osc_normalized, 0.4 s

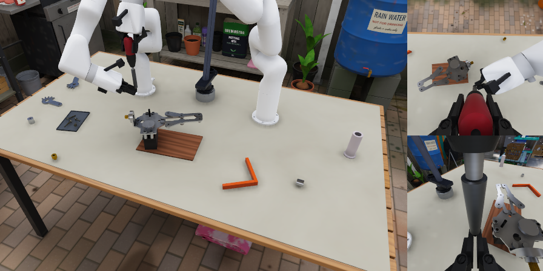R 347 -201 197, -43 74 -53, 87 50 0, 5. L 333 -181 386, 38 0 -93, 2 -100 1, 36. Camera 1285 499 881, -72 -28 -64, -37 93 0

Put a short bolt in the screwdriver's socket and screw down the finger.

[0.001, -0.004, -0.007, -0.004, -0.003, 0.000, 0.62, 0.000, 0.000, 0.017, 0.000, 0.000, 0.000, 1.00]
